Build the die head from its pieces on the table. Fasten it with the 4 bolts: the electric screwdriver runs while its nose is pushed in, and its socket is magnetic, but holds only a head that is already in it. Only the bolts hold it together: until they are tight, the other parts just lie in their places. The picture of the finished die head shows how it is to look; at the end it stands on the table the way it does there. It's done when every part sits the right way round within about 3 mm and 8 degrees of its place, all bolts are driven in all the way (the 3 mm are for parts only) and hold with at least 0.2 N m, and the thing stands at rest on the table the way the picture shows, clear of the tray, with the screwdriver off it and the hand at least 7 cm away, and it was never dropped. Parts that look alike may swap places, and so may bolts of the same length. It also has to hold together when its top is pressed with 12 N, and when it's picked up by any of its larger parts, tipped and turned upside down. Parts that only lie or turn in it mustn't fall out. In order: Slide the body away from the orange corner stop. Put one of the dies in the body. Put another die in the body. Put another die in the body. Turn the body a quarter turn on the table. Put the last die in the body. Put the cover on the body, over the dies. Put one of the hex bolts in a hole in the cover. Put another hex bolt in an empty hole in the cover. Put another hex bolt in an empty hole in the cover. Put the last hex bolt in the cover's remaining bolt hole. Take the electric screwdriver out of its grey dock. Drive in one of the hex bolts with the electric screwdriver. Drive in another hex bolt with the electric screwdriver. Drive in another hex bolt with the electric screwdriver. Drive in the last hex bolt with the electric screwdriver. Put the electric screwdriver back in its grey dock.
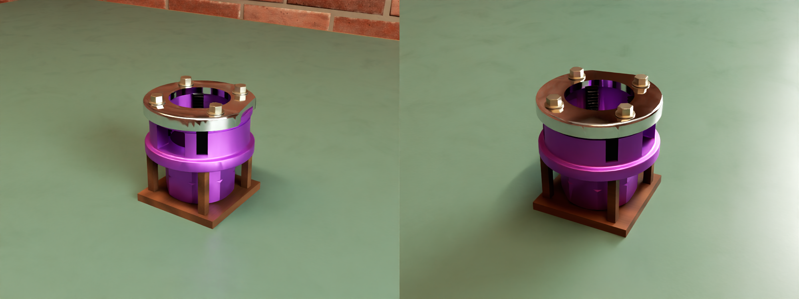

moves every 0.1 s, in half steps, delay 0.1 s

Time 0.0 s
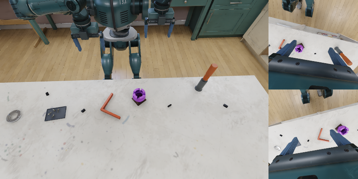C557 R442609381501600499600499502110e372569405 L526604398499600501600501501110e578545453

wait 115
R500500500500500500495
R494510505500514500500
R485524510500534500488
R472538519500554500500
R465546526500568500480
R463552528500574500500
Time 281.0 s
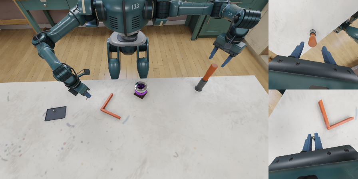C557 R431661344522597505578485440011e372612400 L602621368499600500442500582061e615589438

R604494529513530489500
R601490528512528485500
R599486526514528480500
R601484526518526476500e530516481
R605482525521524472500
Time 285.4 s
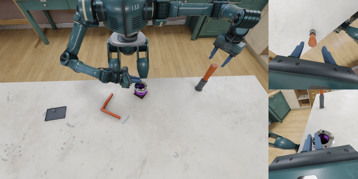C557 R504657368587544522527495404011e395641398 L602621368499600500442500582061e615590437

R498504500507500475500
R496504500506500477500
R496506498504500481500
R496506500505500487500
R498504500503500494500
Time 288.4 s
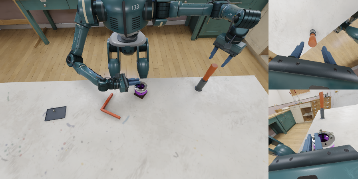C557 R503659368595520524526495403017e396651407 L602621368499600500442500582061e615590437

hold
hold
hold
hold
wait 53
R498488500500500504500
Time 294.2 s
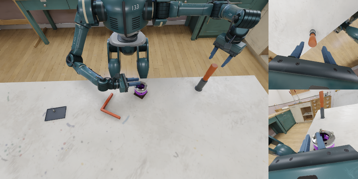C557 R503659368595520524526495403022e396651407 L602621368499600500442500582061e615590437

R496464502501502514500
R471456495503502526500
R432468483504504534500
R405484472504506536500
R396496469505504532500
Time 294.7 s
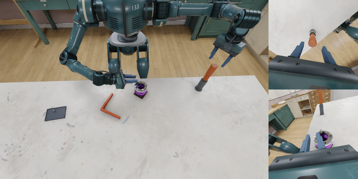C557 R493651365589539522523503403022e385638402 L602621368499600500442500582061e615590437

R396504471503504530504
R397506475503506528500
R397504479503506528497
R395504479501506528500
R397506477501506528500
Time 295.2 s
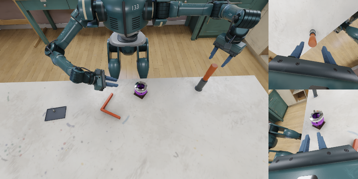C557 R467652359578559520517511402025e374628404 L602621368499600500442500582061e615590437

R401508474501506528500
R405508472501508528500
R407508474501508528500
R401508474501510530500
R397506473501514532504
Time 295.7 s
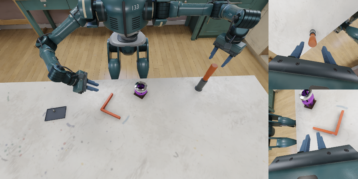C557 R439654352561578515506515401023e367619407 L602621368499600500442500582061e615590437

R393502473503518532500
R390500471504522534500
R388502470504526536497
R390504467502530538500
R390506469500530536500
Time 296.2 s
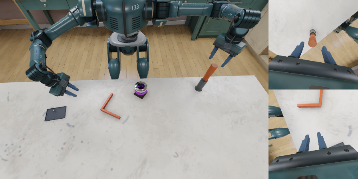C557 R406655343534594508480516403024e363611409 L602621368499600500442500582061e615590437

R391510473500530536500
R395522475497530532500
R403542476495526527500
R419554478496518521500
R440554482497512514500
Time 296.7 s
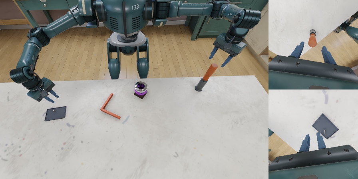C557 R378661336507600501452504413024e362610410 L602621368499600500442500582061e615590437

R460548486497508510500
R473540491497506506500
R483528494498502504500
hold
R500502498
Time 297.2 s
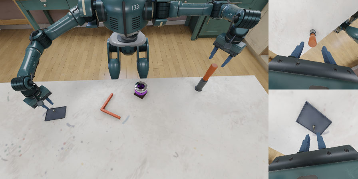C557 R369671334500600500447500416024e364612409 L602621368499600500442500582061e615590437

hold
hold
hold
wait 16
R502502498500504500497
R515508486500514500500
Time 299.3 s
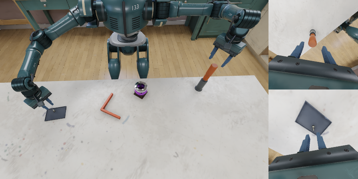C557 R369672333499600500446499416024e364612409 L602621368499600500442500582061e615590437

R528516477500522500500
R526526479500520500500
R515530486500514500500
R505524493
R502514498
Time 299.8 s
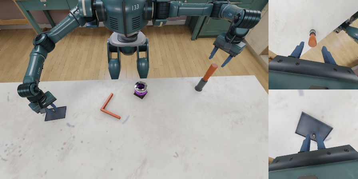C557 R374677329500600500434500425021e368615404 L602621368499600500442500582061e615590437

R502508498
R500506498
R500506498
R500506498
hold
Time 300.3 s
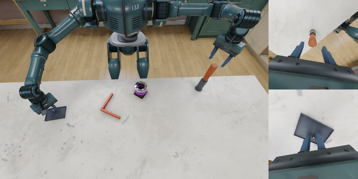C557 R374680328500600500434500425021e369616403 L602621368499600500442500582061e615590437

hold
R500500500
hold
hold
R500500500500500500479
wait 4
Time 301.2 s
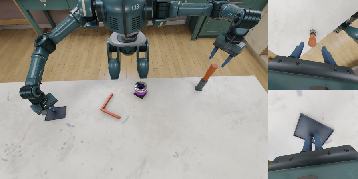C557 R374680328500600500434500425011e369616403 L602621368499600500442500582061e615590437

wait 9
R500492500
R500472500500498500500
R506448501500492496500
R519428504501486492500
R537424508503480490500
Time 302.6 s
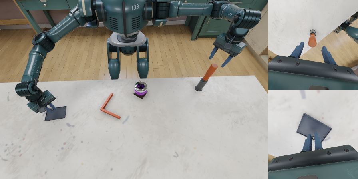C557 R375672329502600500437501422011e368614404 L602621368499600500442500582061e615590437

R564446513503476488500
R587474521503474488500
R597496528501476488500
R600502530501478488500
R600502530501478488500
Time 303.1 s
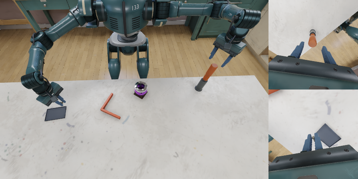C557 R396662334512599502457507410011e367612404 L602621368499600500442500582061e615590437

R600500530501478488500
R599500526499478486500
R597498524499478486500
R597498526499476486500
R597496528499478486500
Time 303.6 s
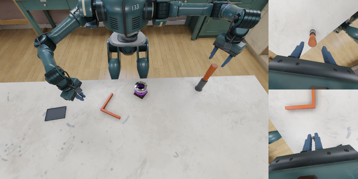C557 R425662342523597506480510403011e371616401 L602621368499600500442500582061e615590437

R597496528499478486500e522508484
R595494526496480484500
R597494526498480480500
R599492526499480476500
R601488524497482474500
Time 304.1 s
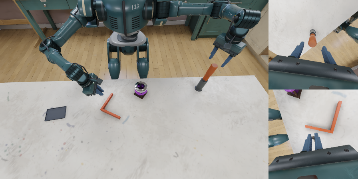C557 R450661349536593509499510401011e377619397 L602621368499600500442500582061e615589438

R599484524497484472500
R597482524499484472500
R597480524497484472500
R595482522495484472500
R591484523495486472500
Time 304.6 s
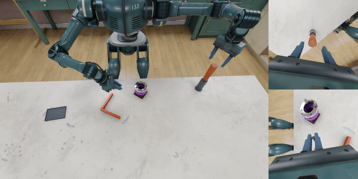C557 R477656355557581514517505402011e386625393 L602621368499600500442500582061e615589438

R580486520497490476500
R566490517498492480500
R550492513496494484500
R533494511497496490500
R515496506499498494500
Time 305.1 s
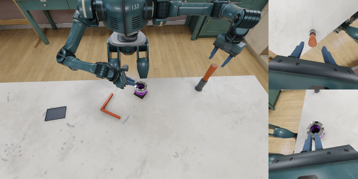C557 R496653360570570517526498404011e396632391 L602621368499600500442500582061e615589438

R504500504500498498500
hold
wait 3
R500500498
R511504491
R521510486
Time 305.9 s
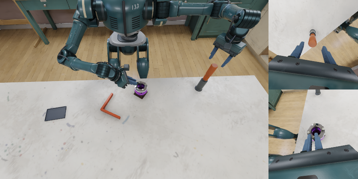C557 R497653360570569518527497404011e397632391 L602621368499600500442500582061e615589438

R521518490
R516518496
R506512499
hold
hold
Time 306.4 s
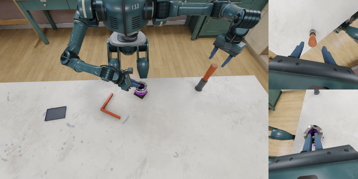C557 R501657358570569518527497404011e401633390 L602621368499600500442500582061e615589438

R500500500
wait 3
R500502500
R500506498
R500506498
R500504500500500498500
R498502500501500494500
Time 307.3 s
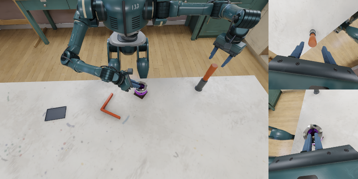C557 R501657358570569518527497404011e401633390 L602621368499600500442500582061e615589438

R496502498505500487500
R496500498506502477500
R496500498507502471500
R496500498509500471500
R496500498507498471500
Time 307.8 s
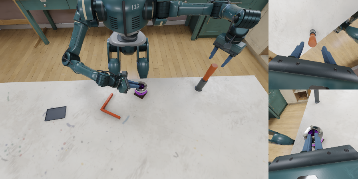C557 R500657358583551521526498404011e399640396 L602621368499600500442500582061e615589438

R494500499507500471500
R494502501507500473500
R496502500505500475500
R496502498506500477500
R498504498506500481500
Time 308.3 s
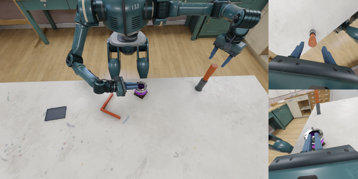C557 R499658358593529524526497403011e399647402 L602621368499600500442500582061e615589438

R498508500505500485500
hold
hold
R500500500500500500500
hold
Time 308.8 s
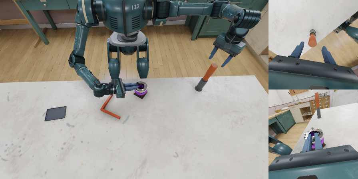C557 R498659358595521524526497403011e401650404 L602621368499600500442500582061e615589438

hold
R502500498
R502502498
R502504498
hold
R502506500
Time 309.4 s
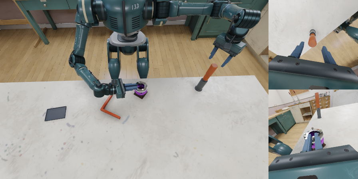C557 R498659358595520525526497403011e401650404 L602621368499600500442500582061e615589438

R502504502
R500504502
hold
R500504502
R498504500
hold
R500504498
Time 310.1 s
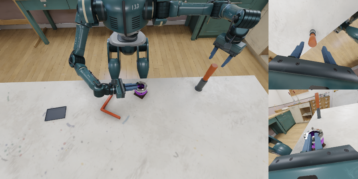C557 R498659358595520524526497403011e401651405 L602621368499600500442500582061e615589438

hold
hold
hold
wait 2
R500506498500500500514
R500506498500500500511
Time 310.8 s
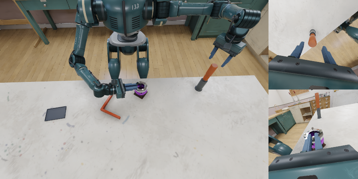C557 R498659358595520525526497403011e401650404 L602621368499600500442500582061e615589438

hold
hold
R500500500
hold
hold
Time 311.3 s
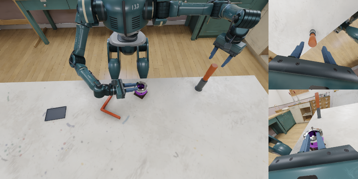C557 R498660358595520525526497403022e401651404 L602621368499600500442500582061e615589438

hold
hold
hold
hold
hold
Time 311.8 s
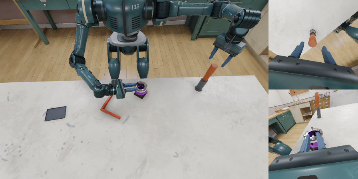C557 R498660358595520525526497403022e401651404 L602621368499600500442500582061e615589438

hold
hold
hold
hold
hold
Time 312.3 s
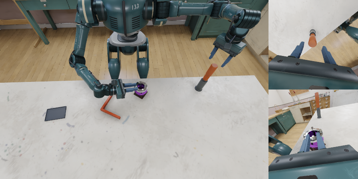C557 R498660358595520525526497403022e401651404 L602621368499600500442500582061e615589438

hold
hold
hold
hold
hold
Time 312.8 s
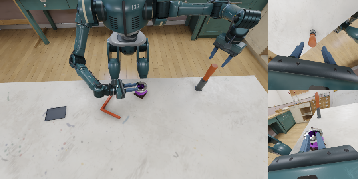C557 R498660358595520525526497403022e401651404 L602621368499600500442500582061e615589438

hold
hold
hold
hold
hold
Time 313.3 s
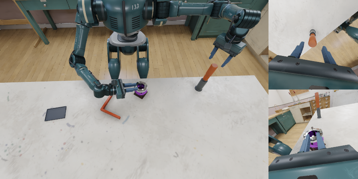C557 R498660358595520525526497403022e401651404 L602621368499600500442500582061e615589438

hold
hold
hold
hold
hold
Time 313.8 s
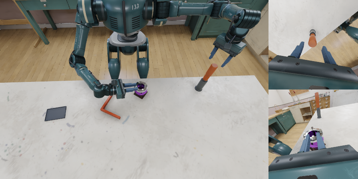C557 R498660358595520525526497403022e401651404 L602621368499600500442500582061e615589438

hold
hold
hold
hold
hold
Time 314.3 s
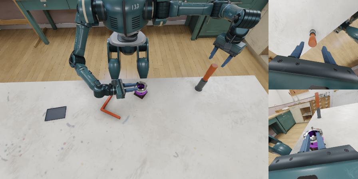C557 R498660358595520525526497403022e401651404 L602621368499600500442500582061e615589438

hold
hold
hold
hold
hold
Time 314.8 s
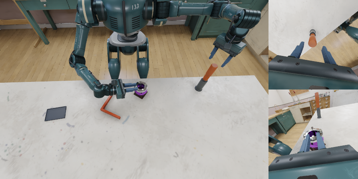C557 R498660358595520525526497403022e401651404 L602621368499600500442500582061e615589438

hold
hold
hold
R500498500500500502509 L502504500500500500493
R500484500498500504500 L506522499
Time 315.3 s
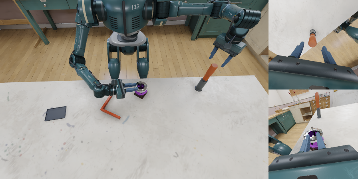C557 R498660358595520525526497403022e401651404 L602621368499600500442500582061e615589438

R496472500499502508540 L508544499
R488478499498502518540 L506558499
R480492500497500524540 L500562500
R480500498497500524540 L500560500
R484506498498500520540 L502556500
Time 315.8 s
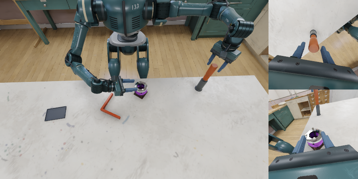C557 R496655358592532523525498403057e397646402 L603633368499600500442500582054e616592440

R492504499497500510538 L500542502
L498526502
R498500500500500500500 L498514500
L500510500
L500508500
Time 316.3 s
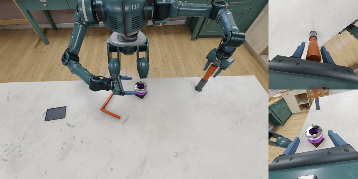C557 R494656357588541523525499403102e395643400 L603643368499600500442500582054e616593441

hold
L500502500
hold
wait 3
L500500500500500500460
L500500500500500500460
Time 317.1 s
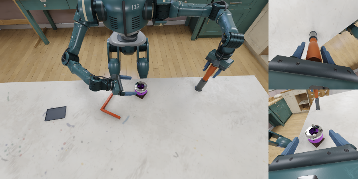C557 R494656357588541523525499403104e395643400 L603644368499600500442500582054e616593441

L500500500500500500460
L500500500500500500460
hold
hold
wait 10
R506508501502500498503 L500488500
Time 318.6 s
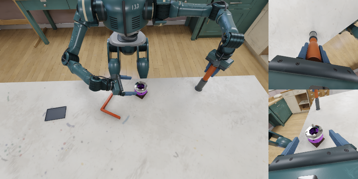C557 R494656357588541523525499403104e395643400 L603644368499600500442500582034e616593441

R521522504501500494500 L498464500
R531532509503500490492 L498434498
R533534513505500485500 L498410496
R533536511505500485496 L498400496
R533538509503500486500 L496400500
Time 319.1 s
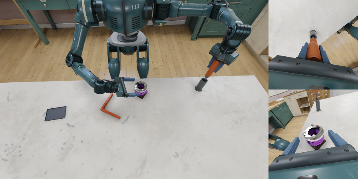C557 R499662359591534524525500403099e399648402 L603632368499600500442500582034e616592440

R531534509503500488500 L476418503
R527530507503500490500 L442450500
R519520504501502494460 L413480497
R510510503500502496460 L401496498e489484473
R502502500500500498460 L400502501
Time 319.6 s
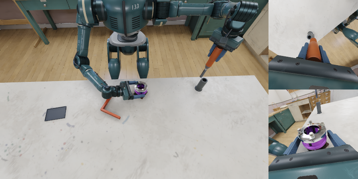C557 R507671361594523524525499403084e407654406 L589614367499600500442500582034e613586431

R500500502500498500460 L404504502
R500500502500498502490 L404506502
R500500502500500502490 L400506504
R498500502502500500490 L398506507
L400506504
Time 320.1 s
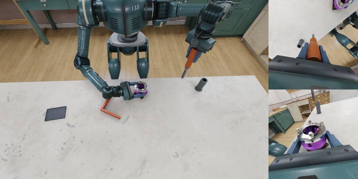C557 R507671361594523524525499403080e407655405 L564616368500600500442500582034e609584423

L400508502e464478445
L400508501
L403506498
L407506498
L413506497
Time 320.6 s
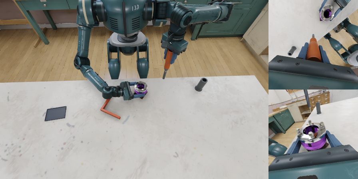C557 R507671361594523524525499403080e407655406 L534618368500600500442500582034e596578404

L423504498
L436502501
L450500501e465486475
L466498502
hold
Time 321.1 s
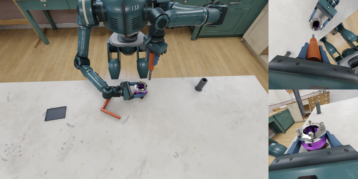C557 R507671361594523524525499403080e407655406 L517620368499600500442499582034e586575396

hold
L500498500
hold
hold
hold
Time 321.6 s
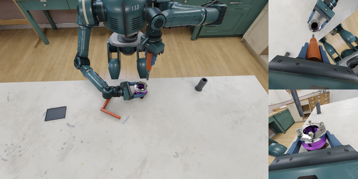C557 R507671361594523524525499403080e407655406 L515620368499600500442499582034e584575395

hold
hold
hold
hold
hold
